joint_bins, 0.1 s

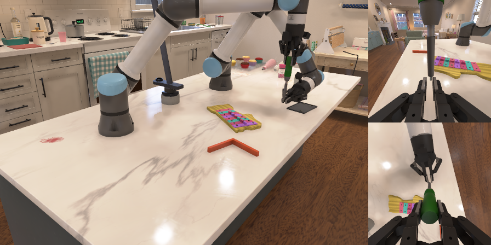R joints 39 38 49 86 90 -31, 558 159 280, 0 0 -100, 94 -34 0, 29. L joints -14 31 108 79 27 27, 564 184 91, -17 -96 -22, -98 17 0, 12. Camera 979 -1115 516, -57 72 -39, 78 62 1

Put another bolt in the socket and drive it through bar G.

128 128 128 128 128 128 0 127 128 128 127 128 127 53
